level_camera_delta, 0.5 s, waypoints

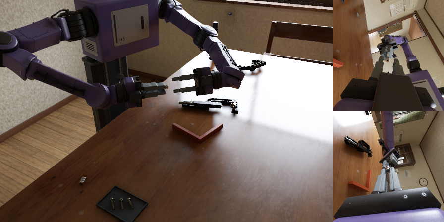R -23 447 864, 97 0 25, 0 -100 0, 13. L 31 441 879, -97 0 -25, -13 -87 48, 30. Camera 600, -1 53 85, 100 1 0

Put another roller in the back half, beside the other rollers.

R500500500500500500487 L476502494500500500500
